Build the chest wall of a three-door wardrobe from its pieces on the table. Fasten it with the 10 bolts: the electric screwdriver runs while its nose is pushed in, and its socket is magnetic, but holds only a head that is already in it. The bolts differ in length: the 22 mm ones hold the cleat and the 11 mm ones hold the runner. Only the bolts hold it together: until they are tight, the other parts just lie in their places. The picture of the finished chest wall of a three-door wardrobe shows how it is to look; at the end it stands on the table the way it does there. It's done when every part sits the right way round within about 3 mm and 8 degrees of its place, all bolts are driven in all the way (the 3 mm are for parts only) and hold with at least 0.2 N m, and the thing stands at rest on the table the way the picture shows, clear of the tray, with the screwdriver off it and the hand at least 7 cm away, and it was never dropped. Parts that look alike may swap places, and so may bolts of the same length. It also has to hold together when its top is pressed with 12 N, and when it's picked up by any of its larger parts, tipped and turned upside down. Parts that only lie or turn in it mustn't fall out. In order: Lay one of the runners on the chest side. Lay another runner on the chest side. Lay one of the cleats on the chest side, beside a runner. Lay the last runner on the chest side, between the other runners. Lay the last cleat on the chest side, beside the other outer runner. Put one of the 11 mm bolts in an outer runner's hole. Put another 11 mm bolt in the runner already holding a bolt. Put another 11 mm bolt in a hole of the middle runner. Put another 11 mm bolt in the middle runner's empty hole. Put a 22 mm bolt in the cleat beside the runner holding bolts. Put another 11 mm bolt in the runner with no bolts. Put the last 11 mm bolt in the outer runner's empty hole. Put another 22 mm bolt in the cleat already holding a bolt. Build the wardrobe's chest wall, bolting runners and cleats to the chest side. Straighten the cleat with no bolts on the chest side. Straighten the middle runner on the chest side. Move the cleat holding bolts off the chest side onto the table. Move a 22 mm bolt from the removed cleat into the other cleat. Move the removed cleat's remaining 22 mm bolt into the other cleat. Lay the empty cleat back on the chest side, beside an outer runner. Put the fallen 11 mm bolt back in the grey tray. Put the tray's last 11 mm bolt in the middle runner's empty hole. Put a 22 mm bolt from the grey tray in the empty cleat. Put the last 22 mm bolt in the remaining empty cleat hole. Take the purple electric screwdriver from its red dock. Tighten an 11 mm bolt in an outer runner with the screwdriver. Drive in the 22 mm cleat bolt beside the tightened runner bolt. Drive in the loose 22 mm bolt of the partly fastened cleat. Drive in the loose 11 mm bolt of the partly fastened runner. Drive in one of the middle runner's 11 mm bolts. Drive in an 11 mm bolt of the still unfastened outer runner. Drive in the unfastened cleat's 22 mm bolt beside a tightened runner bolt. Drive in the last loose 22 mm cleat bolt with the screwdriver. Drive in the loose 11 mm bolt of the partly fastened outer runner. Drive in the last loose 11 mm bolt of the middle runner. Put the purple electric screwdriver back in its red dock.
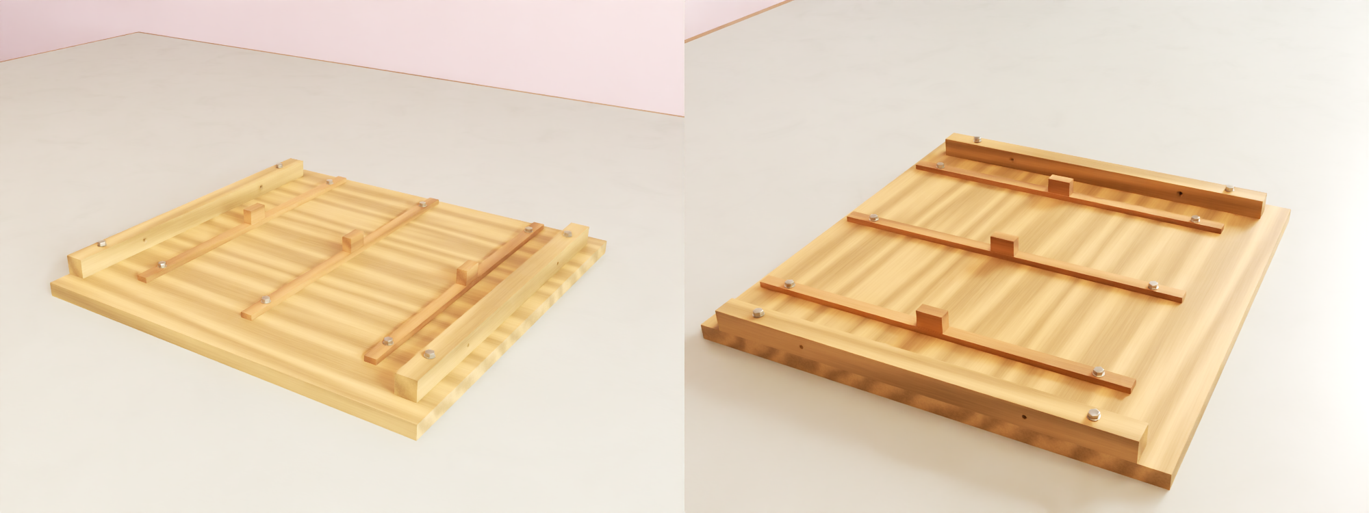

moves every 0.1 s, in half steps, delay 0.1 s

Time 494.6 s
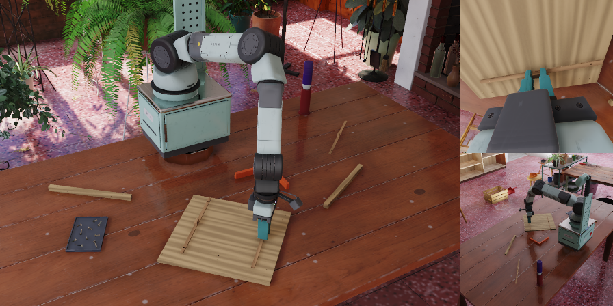C532 R527760553500600500527500596017e522643609

hold
R500506500
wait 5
Re489496491
hold
hold
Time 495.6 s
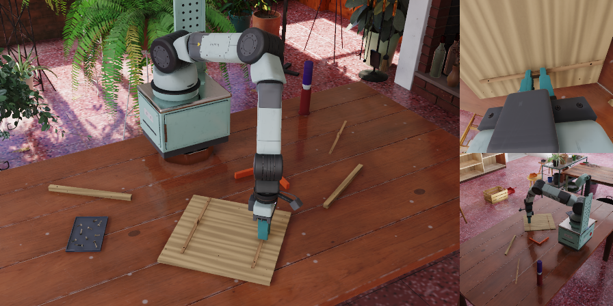C532 R527760553500600500527500596017e522643609

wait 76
R500502500
R498500502500500500515
R498500502500500500510
R500500500
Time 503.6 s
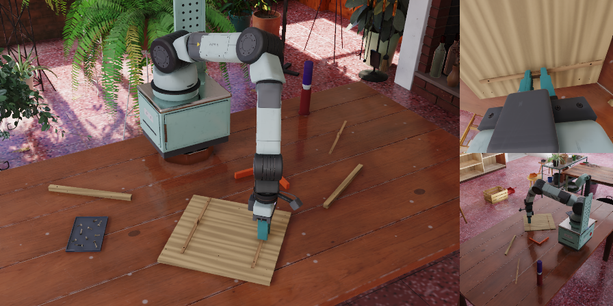C532 R527760553500600500527500596026e521642608

hold
R500498500
R500486498
R502472500500500500503
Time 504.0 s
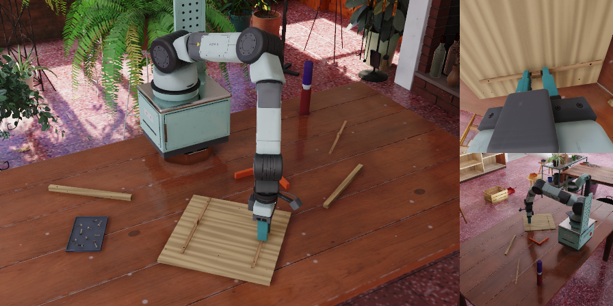C532 R527760553500600500527500596027e521642608

R513458515498494504500
R526450534495486510504
R546458551491478517500
R560470562489474521500
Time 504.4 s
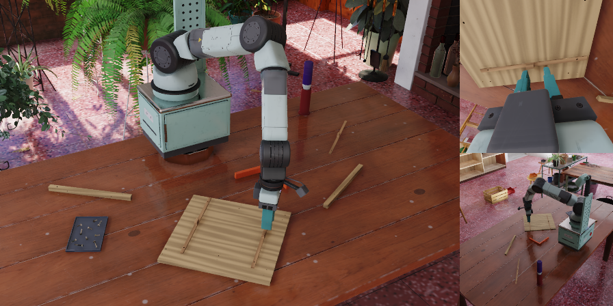C532 R531751557495600497521504598031e524637614

R563482568488472523500
R561488570485470521500
R559492570485470519500
R557494570483470519500
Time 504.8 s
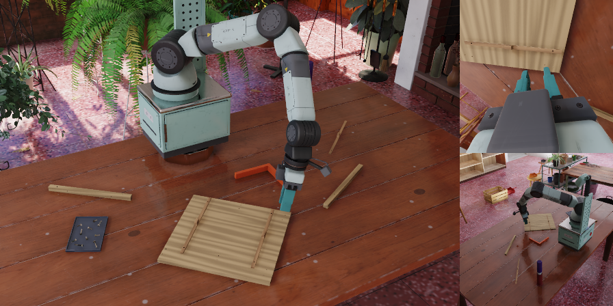C532 R544748571482597485498515599031e536635635

R555496568483468515500
R555500572483466509500
R559502572482466503500
R568502577484464499504
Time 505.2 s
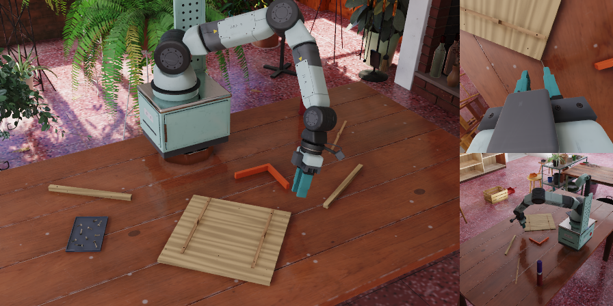C532 R556747586479593469474526593031e543638656

R567504573486466495500
R567506573485466491500
R563506576487466489497
R562508580489464485500
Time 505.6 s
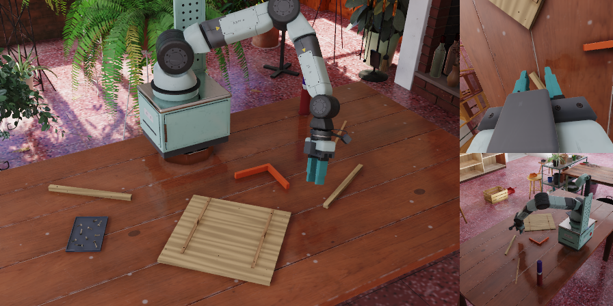C532 R570748602493589455453537580035e543639676

R561512574491466483500
R563516572493466480500
R565516574495468480500
R563516574496468478500
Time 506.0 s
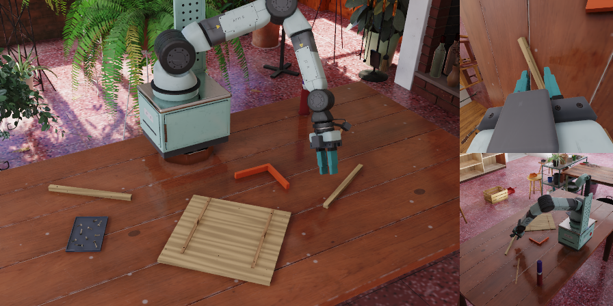C532 R583751618516585451440548564032e541638688

R561516572498468476500
R561516572500468476500
R556512562502472478500
R550512557505476480500
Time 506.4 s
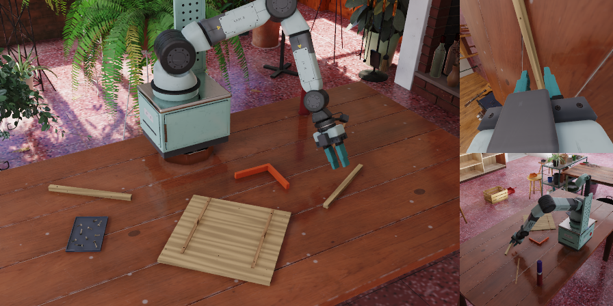C532 R596754633540580456436559549032e541638690

R535510538505484484500
R524508526503490490500
R511504511502494496500
hold
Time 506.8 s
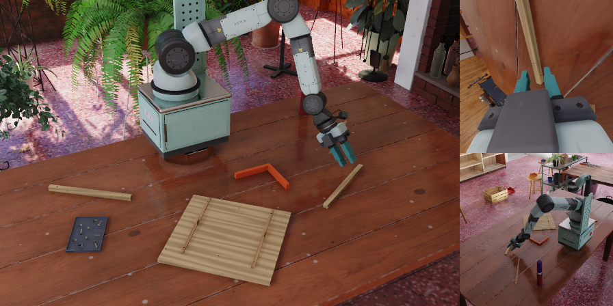C532 R603756640552577463437564544032e542639686

hold
hold
hold
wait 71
R500502496502500502500
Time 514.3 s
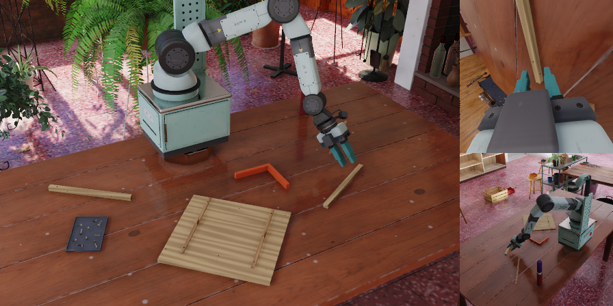C532 R603756640553577464437564544032e542639685

R497502492504500506500
R493504482509500513500
R488506477514500521503
R486506465518500527500
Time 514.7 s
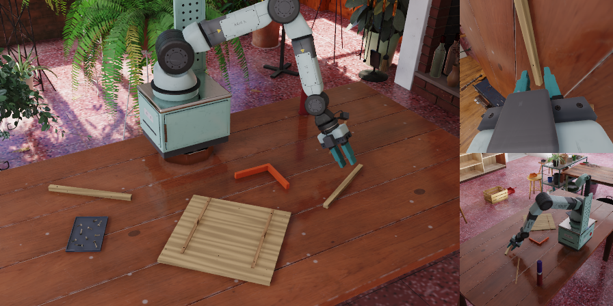C532 R602757638547582467433558547032e542637681

R485504463522500531497
R485504459522500533500
R485504459524500532493
R485504461524500532500
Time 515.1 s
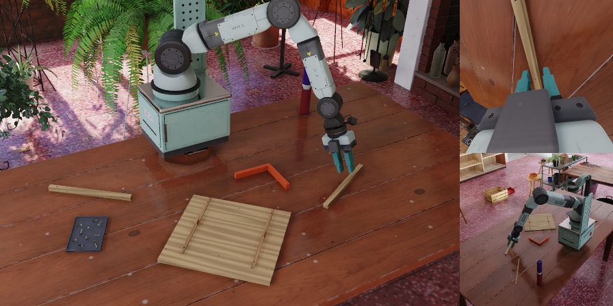C532 R599758630528594480423534554028e542634664

R483506457522500533500e496524416
R485512461522500531500
R490516465520500527500
R494522478513498517500
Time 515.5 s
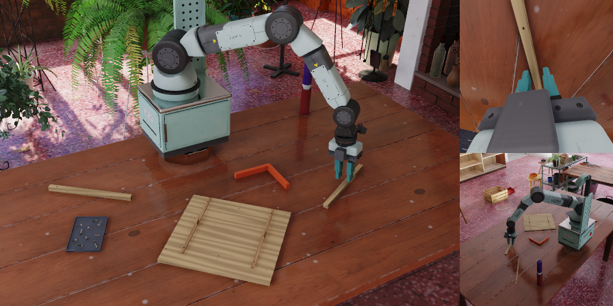C532 R596759621506600495418508557028e541639647

R495526490507500508503
R498520498502500502500
hold
R500502500500500500496
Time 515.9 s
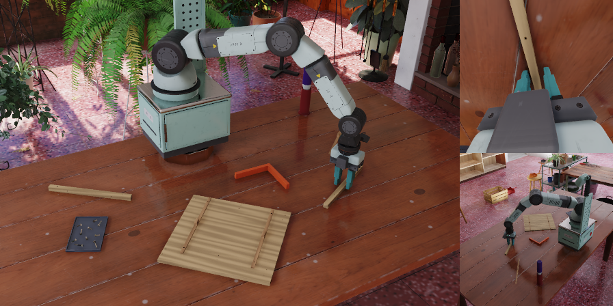C532 R595763619500600500418500557031e542646641

R500500500500500500469
hold
hold
hold
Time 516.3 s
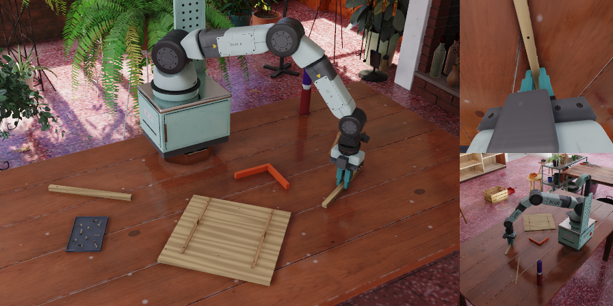C532 R595763619500600500418500557014e542647641

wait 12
R500490500
R500478500
R490458495
R473448486
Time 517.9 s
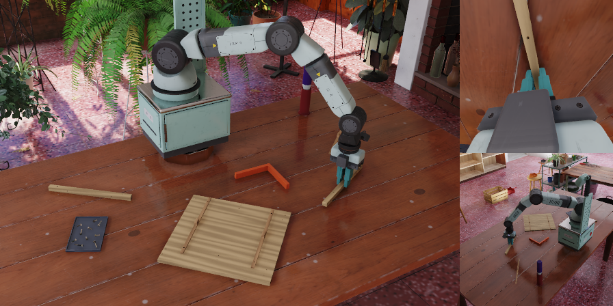C532 R595761619500600500418500557014e542645642

R443462466
R421490453
R427522459
R448540474
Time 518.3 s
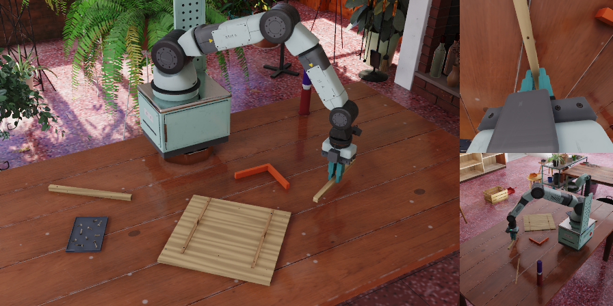C532 R584754613500600500418500557014e536634638

R473542488
R492530495
hold
R500504500
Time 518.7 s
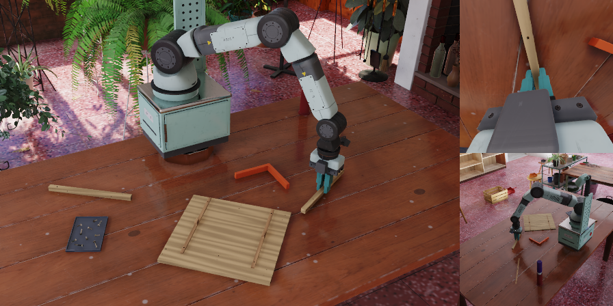C532 R577762609500600500418500557014e536637633

R500500500
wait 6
R500502500
R500504500
hold
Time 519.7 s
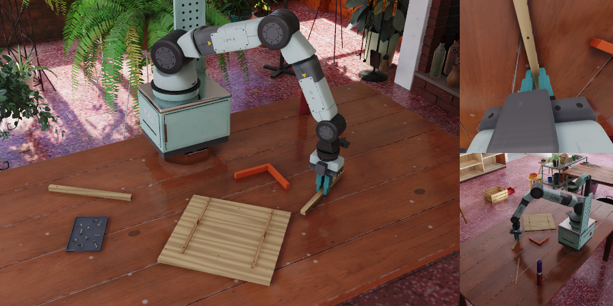C532 R577763609500600500418500557014e536638633

R500502500
R500502500
R500502500
hold
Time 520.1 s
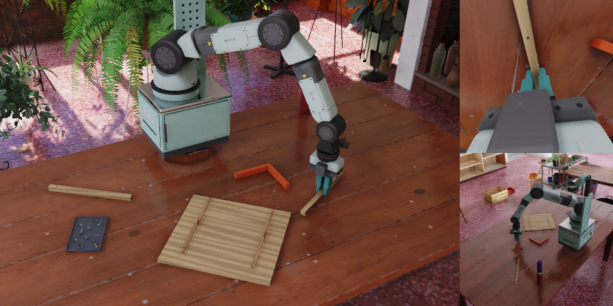C532 R577763609500600500418500557014e536638633

hold
hold
Re505502512
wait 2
R500502500500500500515
hold
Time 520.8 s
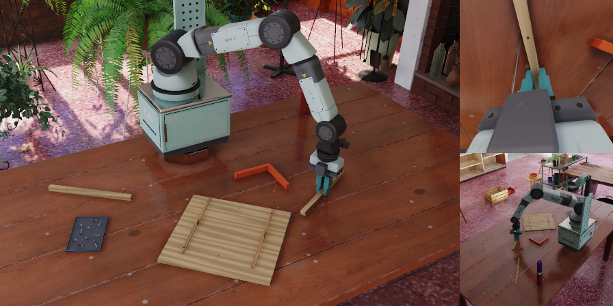C532 R577763609500600500418500557014e537638634

R500502498500500502496
R500500498507500512500
R500502498516500523500
R502500498522500531500
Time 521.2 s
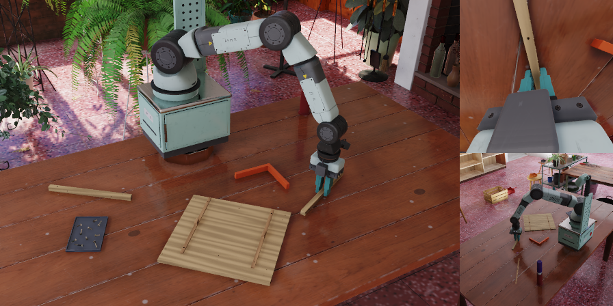C532 R577764609497600502418496557016e537640634

R502500500522500533500
R504500500522500533500
R504500500522500533500
R504500498522500531500
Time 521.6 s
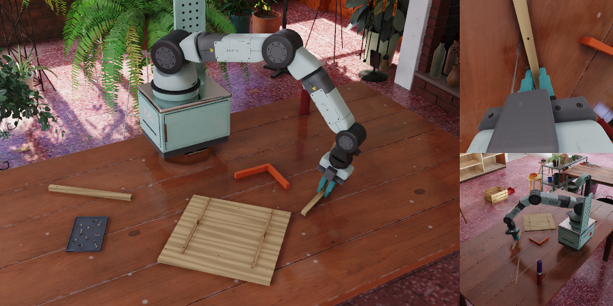C532 R577764609475595517422470555016e540654631

R502502498520500529504
R500504498513500519500
hold
R502508498498500496500
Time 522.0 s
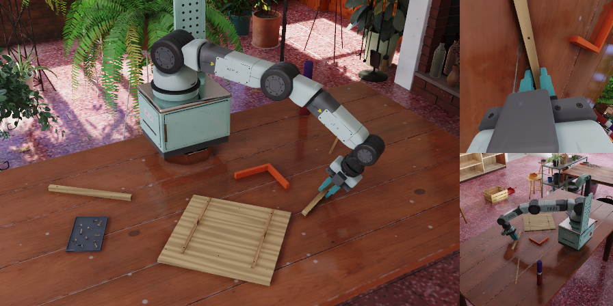C532 R578762608457585529430448549019e539677627

R506508496491500491500
R511506491487500481500
R517500489482502473500
R517498489478502471500
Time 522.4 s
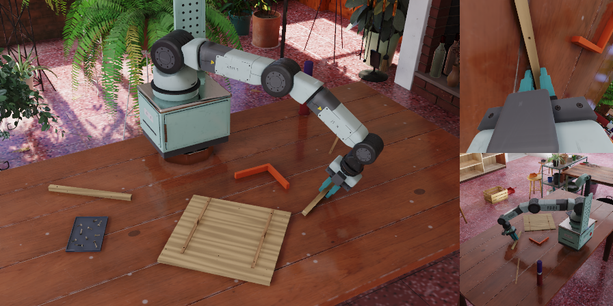C532 R579763608462588526427453550020e540670627

R513496491478500471500
R511492491480500471500
R511486491482500473503
R510484493485500481500
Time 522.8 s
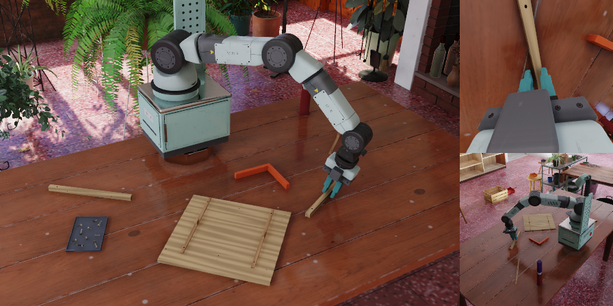C532 R582762606481597513420477556020e539652630

R504488500491500489506
R507492516493500488500
R512494533491500487500
R522494553491500489500
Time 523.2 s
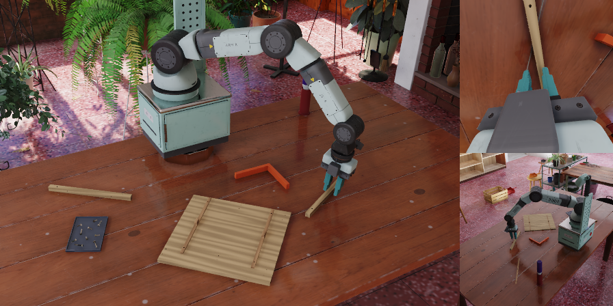C532 R583759606492600505418490557026e538644633

R526494562493500490500
R526496556496500494500
R521496541498500496500
R511498519498500498500
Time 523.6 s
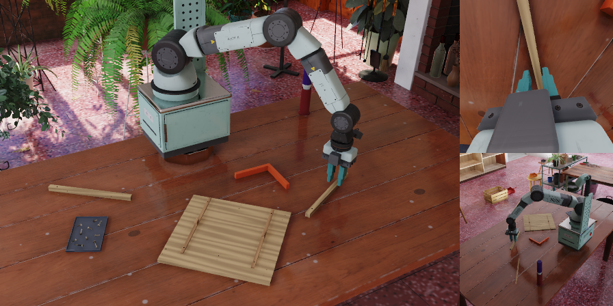C532 R588758618499600500418499557026e540639642

R505498508
R500500502
hold
hold
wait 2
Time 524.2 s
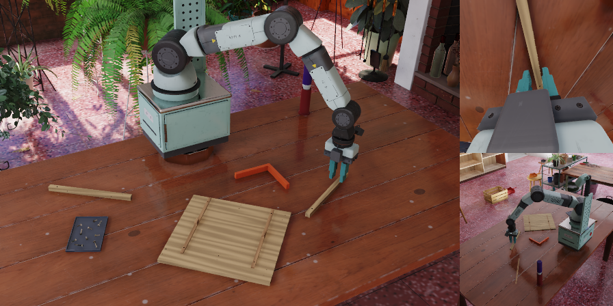C532 R590758620500600499418500557026e540639645

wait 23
R498500498
R495504492
R491508487
R485520483
R485528485
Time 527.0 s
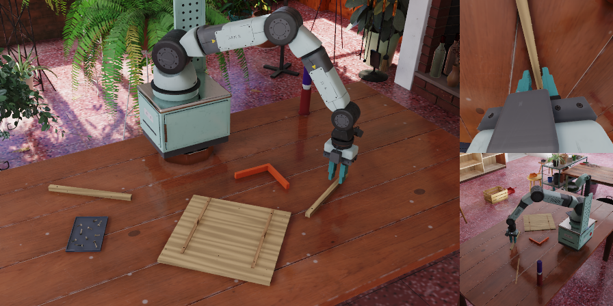C532 R589759619500600499418500557026e540639643

R489528491
R498520496
R500512498
hold
